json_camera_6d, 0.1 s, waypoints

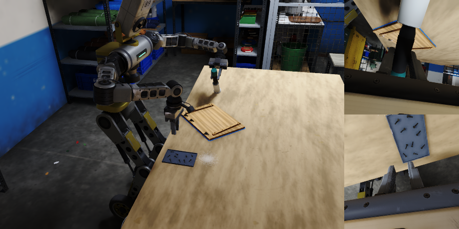R 14 70 1366, 4 86 51, -36 49 -79, 26. L 262 -226 1822, -25 92 -30, 93 15 -32, 29. Base. Camera 888, -4 -86 -51
{"right": {"position": [0.014, 0.070, 1.366], "rotation": [0.930, 0.158, -0.331, -0.365, 0.488, -0.793], "gripper": 0.026}, "left": {"position": [0.262, -0.226, 1.822], "rotation": [0.249, 0.365, 0.897, 0.934, 0.153, -0.322], "gripper": 0.029}, "base": [0.000, 0.000, 0.000]}

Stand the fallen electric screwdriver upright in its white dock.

{"right": {"position": [0.014, 0.070, 1.366], "rotation": [0.930, 0.158, -0.331, -0.365, 0.488, -0.793], "gripper": 0.026}, "left": {"position": [0.285, -0.261, 1.851], "rotation": [0.119, 0.606, 0.787, 0.974, 0.084, -0.212], "gripper": 0.020}, "base": [0.000, 0.000, 0.000]}
